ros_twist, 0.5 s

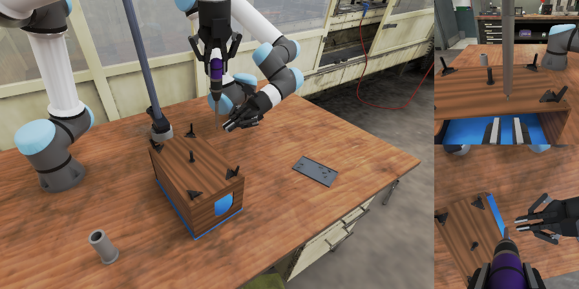R 350 103 1184, 0 1 -100, 27 96 1, 34. L 351 154 976, 0 -93 -37, -100 0 0, 12. Camera 861 -183 1394, -67 38 -64, 50 87 -2

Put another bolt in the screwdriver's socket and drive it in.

right_twist: {linear: {x: -0.072, y: -0.172, z: 0.030}, angular: {x: 0.00, y: 0.00, z: 0.00}}
right_gripper: {position: 0.024}
left_twist: {linear: {x: 0.051, y: 0.167, z: -0.045}, angular: {x: 0.29, y: -0.15, z: -0.39}}
left_gripper: {position: 0.009}
